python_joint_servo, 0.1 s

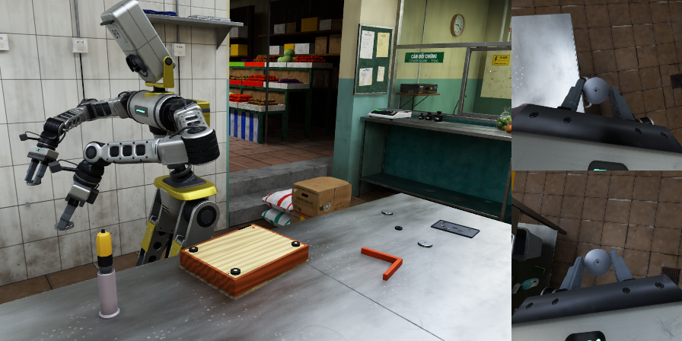R joints 65 72 -78 125 -122 60 39, 440 -247 172, 46 18 -87, 34 -94 -1, 47. L joints 69 72 -83 125 -121 59 39, 440 248 173, 47 -17 -87, -34 -94 0, 47. Torso joints 437. Base. Camera 642 1379 587, -58 -77 -25, -80 60 2
right.servo_j([1.128, 1.254, -1.364, 2.177, -2.121, 1.044, 0.672])
right.gripper.move(0.047)
left.servo_j([1.210, 1.258, -1.454, 2.179, -2.117, 1.026, 0.687])
left.gripper.move(0.047)
torso.move(0.437)
base.move(0.000, 0.000, 0.000)

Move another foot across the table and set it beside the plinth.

right.servo_j([1.127, 1.260, -1.363, 2.183, -2.123, 1.041, 0.674])
right.gripper.move(0.038)
left.servo_j([1.210, 1.261, -1.453, 2.185, -2.120, 1.026, 0.691])
left.gripper.move(0.037)
base.move(-0.035, 0.000, -0.001)
